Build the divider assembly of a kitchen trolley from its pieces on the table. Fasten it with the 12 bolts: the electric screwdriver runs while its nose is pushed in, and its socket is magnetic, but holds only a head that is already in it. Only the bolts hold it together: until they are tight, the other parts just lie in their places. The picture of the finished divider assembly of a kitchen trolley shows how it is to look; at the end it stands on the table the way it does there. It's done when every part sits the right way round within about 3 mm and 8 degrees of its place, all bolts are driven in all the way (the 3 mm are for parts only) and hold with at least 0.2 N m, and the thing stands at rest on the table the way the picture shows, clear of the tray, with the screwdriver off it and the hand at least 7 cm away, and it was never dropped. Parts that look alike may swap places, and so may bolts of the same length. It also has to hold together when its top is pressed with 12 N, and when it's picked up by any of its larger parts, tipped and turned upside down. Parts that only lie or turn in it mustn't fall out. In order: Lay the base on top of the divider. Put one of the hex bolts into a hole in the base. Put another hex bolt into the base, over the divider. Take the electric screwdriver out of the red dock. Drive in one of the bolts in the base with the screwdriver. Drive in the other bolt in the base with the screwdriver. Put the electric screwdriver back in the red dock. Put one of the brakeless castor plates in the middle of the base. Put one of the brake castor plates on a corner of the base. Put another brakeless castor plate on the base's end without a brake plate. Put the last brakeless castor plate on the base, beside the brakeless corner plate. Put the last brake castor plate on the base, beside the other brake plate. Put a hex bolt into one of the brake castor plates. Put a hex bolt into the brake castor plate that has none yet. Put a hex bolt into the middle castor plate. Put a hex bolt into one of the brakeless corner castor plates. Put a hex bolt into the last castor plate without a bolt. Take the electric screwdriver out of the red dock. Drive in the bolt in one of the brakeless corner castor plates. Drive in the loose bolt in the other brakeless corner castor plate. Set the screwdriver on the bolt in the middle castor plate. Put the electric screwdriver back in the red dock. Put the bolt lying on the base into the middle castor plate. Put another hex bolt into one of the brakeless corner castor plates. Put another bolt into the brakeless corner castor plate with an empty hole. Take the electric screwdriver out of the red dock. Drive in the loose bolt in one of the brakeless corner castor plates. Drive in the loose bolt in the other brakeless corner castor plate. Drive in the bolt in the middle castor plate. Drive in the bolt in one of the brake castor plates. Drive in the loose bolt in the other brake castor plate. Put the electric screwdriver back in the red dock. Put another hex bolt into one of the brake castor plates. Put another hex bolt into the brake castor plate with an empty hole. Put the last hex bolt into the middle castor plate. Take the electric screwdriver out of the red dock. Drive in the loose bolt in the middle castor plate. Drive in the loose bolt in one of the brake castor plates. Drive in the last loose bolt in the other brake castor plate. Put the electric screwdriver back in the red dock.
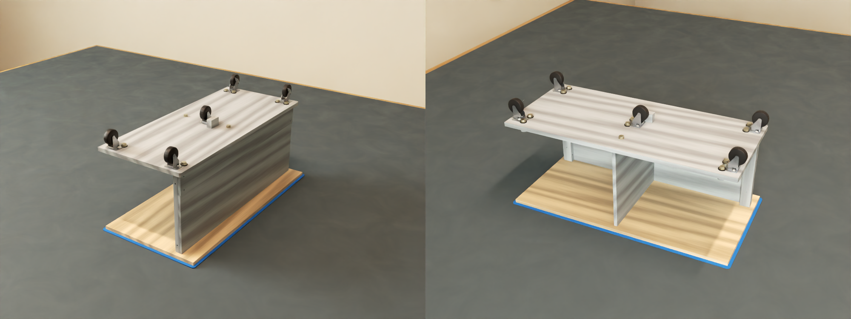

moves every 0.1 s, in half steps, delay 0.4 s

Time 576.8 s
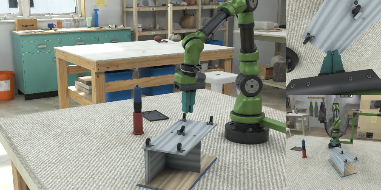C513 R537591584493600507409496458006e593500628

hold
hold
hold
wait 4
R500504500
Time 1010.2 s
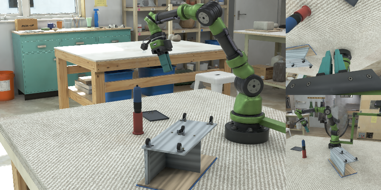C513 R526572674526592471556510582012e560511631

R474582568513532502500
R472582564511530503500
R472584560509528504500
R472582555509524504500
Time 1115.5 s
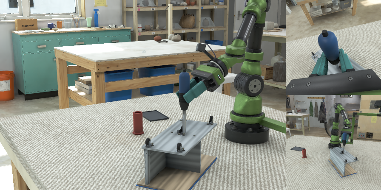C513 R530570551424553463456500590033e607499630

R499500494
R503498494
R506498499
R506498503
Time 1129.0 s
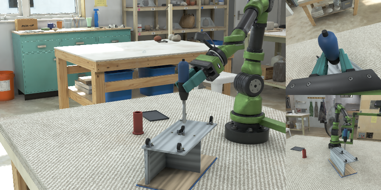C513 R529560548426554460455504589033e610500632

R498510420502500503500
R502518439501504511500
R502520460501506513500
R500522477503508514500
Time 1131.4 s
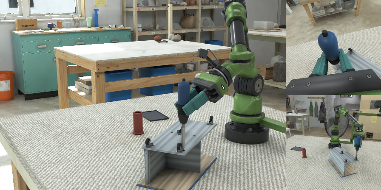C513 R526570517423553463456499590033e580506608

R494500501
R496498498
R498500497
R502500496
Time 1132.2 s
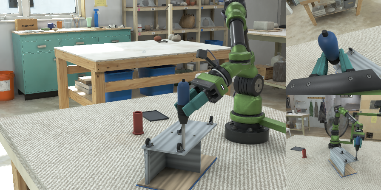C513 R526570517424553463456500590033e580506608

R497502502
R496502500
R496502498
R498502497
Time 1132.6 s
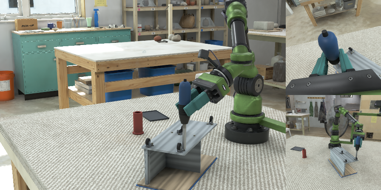C513 R527570518423552462456500590033e581506608

R501504497
R502504499
hold
R500504500
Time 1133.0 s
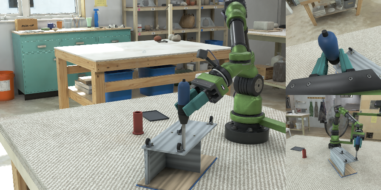C513 R526570517424553463456500590033e581506608

hold
hold
R500504500
hold
hold
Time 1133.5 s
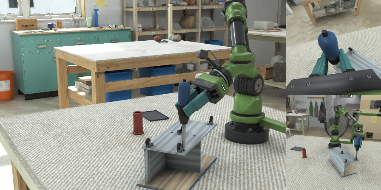C513 R527571517424553463456500590033e581506608

hold
R500506500
R500508500
R500508500
R500510500
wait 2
R499510498
hold
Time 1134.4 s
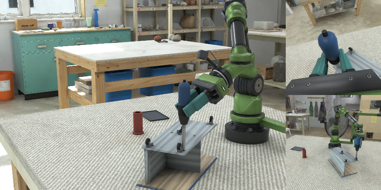C513 R527571517424553463456500590033e581506608

hold
hold
hold
R500510500
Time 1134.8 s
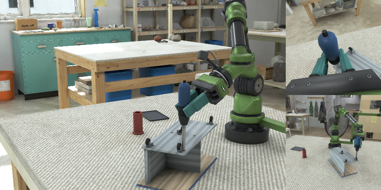C513 R527571517424553463456500590033e581506608

hold
hold
hold
hold
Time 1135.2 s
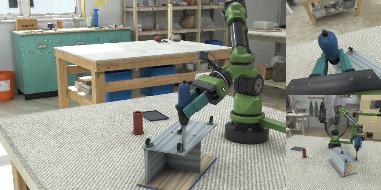C513 R527571517424553463456500590033e580506608

hold
hold
hold
hold
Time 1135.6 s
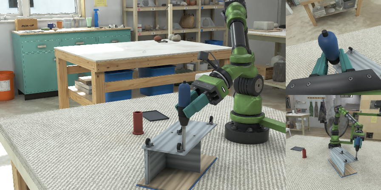C513 R527572517424552463456500590033e581506608

hold
hold
hold
R500510500
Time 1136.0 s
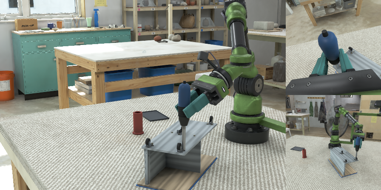C513 R527572517424552463456500590033e580506608

hold
hold
hold
hold
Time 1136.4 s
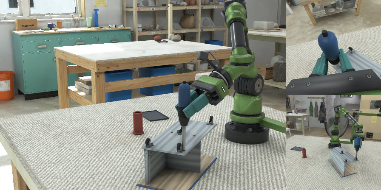C513 R527572517424553463456500590033e580506608

hold
R500510500
hold
hold
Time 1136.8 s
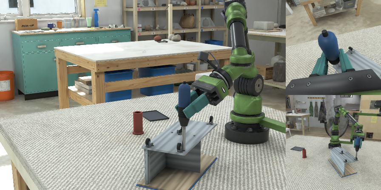C513 R527572518423552463456500590033e580506607

hold
hold
R499510498
hold
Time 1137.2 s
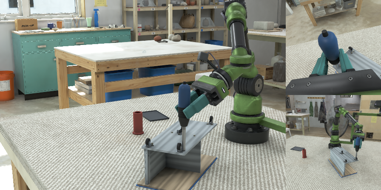C513 R527572518423552463456500590033e580506607

hold
hold
hold
hold
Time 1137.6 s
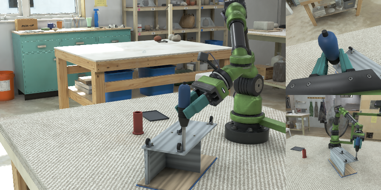C513 R527572517424553463456500590033e580506607

R500510500
hold
hold
hold
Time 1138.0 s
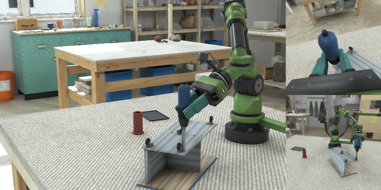C513 R527572517424553463456500590033e580506607

hold
hold
hold
hold
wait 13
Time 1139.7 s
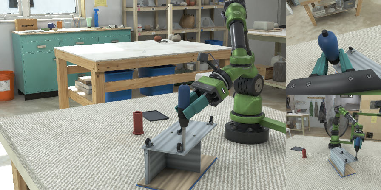C513 R527573517423552463456500590033e580506607

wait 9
R500504500
R500498500
R500492500
R502486499
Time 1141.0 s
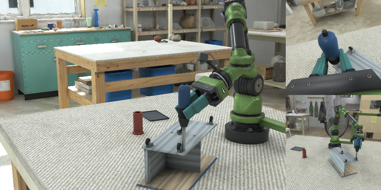C513 R527573517423552463456500590033e580506607

R502474499
R502462499
R498456504498498504500
R493448508495494507500
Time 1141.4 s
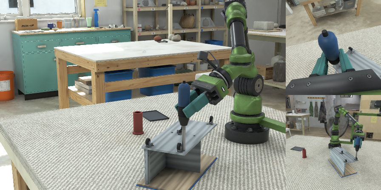C513 R526572517424553463456500590033e581506608

R475442521493494508500
R455440535493496508500
R433460540
R420488537500502500500
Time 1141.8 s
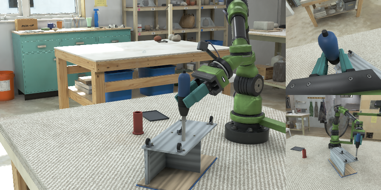C513 R526563518424551461455501589033e583505610

R429518525502504496500
R450538513506506494500
R472540504506504494500
R488536502504502495500e474510492
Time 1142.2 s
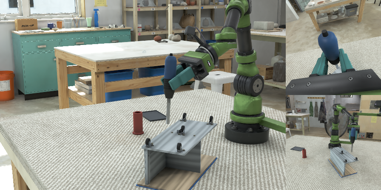C513 R515554525422547458453502588033e587502618

R496530500502502496500
R500524500
R502522499
R503522501
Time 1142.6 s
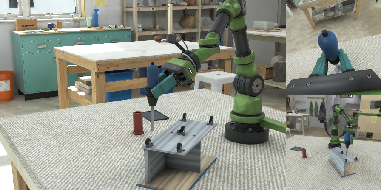C513 R505561528423552462455500590033e581504616

R503516501
R500510500
R500508500
R500506500
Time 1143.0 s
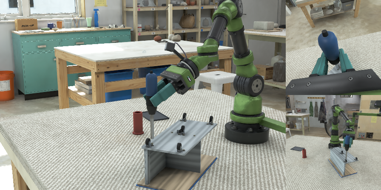C513 R505567528424553463456500590033e578505615

R500504500
R501502497
R503502498
R504502500
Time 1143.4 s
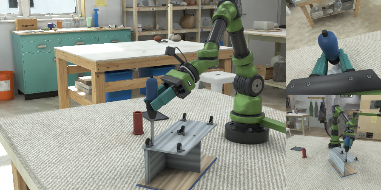C513 R505570528424553463456500590033e577505614

R505502504
R501502506
R496502505
R492502502
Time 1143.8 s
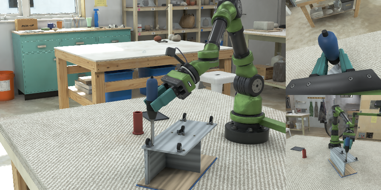C513 R505570528424553463456500590033e577506613

R493502500
R497502495
R501502495
R506502494
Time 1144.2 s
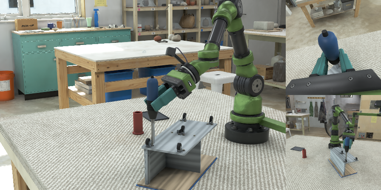C513 R505570528424553462456500590033e577505614

R506502499
R505504501
R502504503
R498504504
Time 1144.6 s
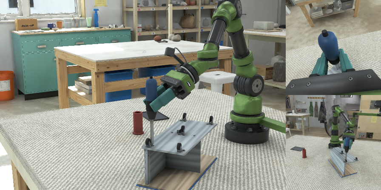C513 R505570528424553463457499590033e576506613

R494502501
R496502498
R498502497
R500502496
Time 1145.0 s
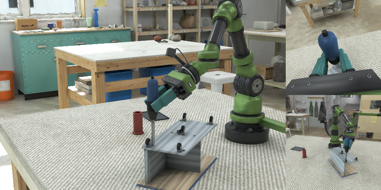C513 R505570528424553463456500590033e577505614

R503502498
R504502500
R503502501
R501504502
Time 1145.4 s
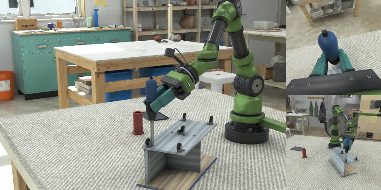C513 R505571528424553463456500590033e576506613

hold
R500504500
hold
hold
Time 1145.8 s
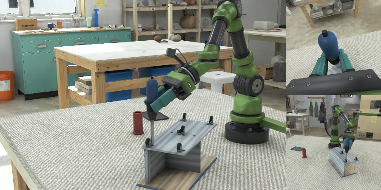C513 R505570528423553463456500590033e577506613

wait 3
R500506500
R500508500
R502508499
R502510499
hold
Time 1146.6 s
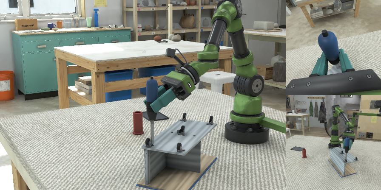C513 R505571528424553463456500590033e577506613

hold
R500508500
R500510500
hold
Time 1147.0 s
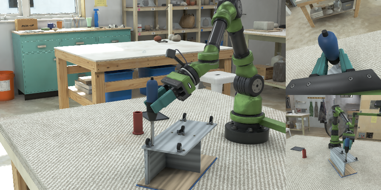C513 R505571528423552463456500590033e577506613

hold
hold
hold
hold
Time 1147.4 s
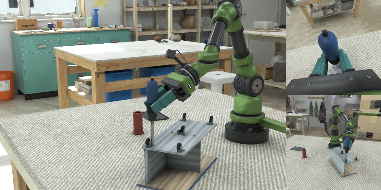C513 R505571528423552463456500590033e576506613

R500510500
hold
hold
hold
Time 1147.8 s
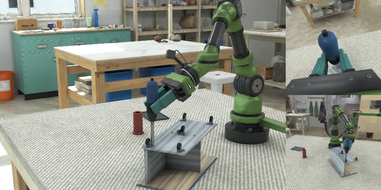C513 R505572528423552463456500590033e576506613

hold
hold
hold
hold
